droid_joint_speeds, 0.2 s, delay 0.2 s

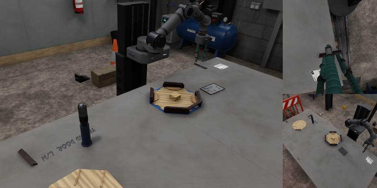R joints 19 -102 46 75 -21 68 126, 272 392 68, 3 0 -100, -87 -50 -3, 48. Torso joints 665. Base. Camera 1186 -1046 715, -63 57 -52, 65 76 4

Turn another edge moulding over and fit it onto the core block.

[-0.01, 0.01, 0.01, -0.01, 0.00, 0.00, 0.00, 0.63, 0.000, 0.000, 0.000, 0.00]
